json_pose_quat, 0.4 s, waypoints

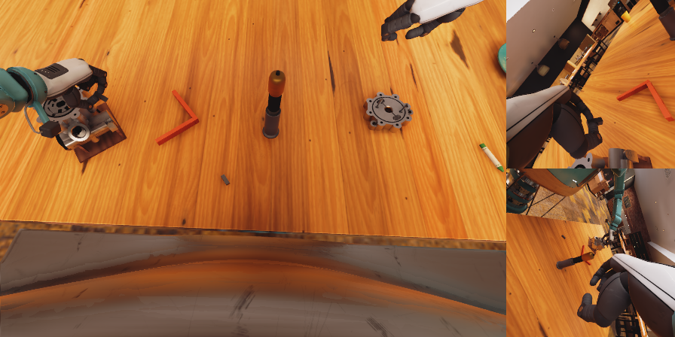R 531 -245 283, 35 12 -93, -23 97 3, 10, tips 17 30 107, 18 64 108, 7 44 74. L 484 372 151, 28 4 -96, -88 40 -24, 1, tips 18 -34 106, 19 -55 108, 7 -45 63. Base. Head 3 66. Camera 122 3 593, 40 2 -92, 4 -100 0
{"right": {"position": [0.531, -0.245, 0.283], "rotation": [0.184, -0.112, 0.976, 0.039], "gripper": 0.010, "thumb": [0.017, 0.030, 0.107], "index": [0.018, 0.064, 0.108], "middle": [0.007, 0.044, 0.074]}, "left": {"position": [0.484, 0.372, 0.151], "rotation": [0.127, -0.545, 0.827, -0.062], "gripper": 0.001, "thumb": [0.018, -0.034, 0.106], "index": [0.019, -0.055, 0.108], "middle": [0.007, -0.045, 0.063]}, "base": [0.000, 0.000, 0.000], "head": [0.044, 1.159]}

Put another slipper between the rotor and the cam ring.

{"right": {"rotation": [0.184, -0.111, 0.976, 0.038], "gripper": 0.009, "middle": [0.006, 0.044, 0.074]}, "left": {"position": [0.504, 0.457, 0.150], "rotation": [0.199, -0.544, 0.815, -0.028], "gripper": 0.000, "thumb": [0.019, -0.038, 0.105], "index": [0.020, -0.050, 0.104]}}
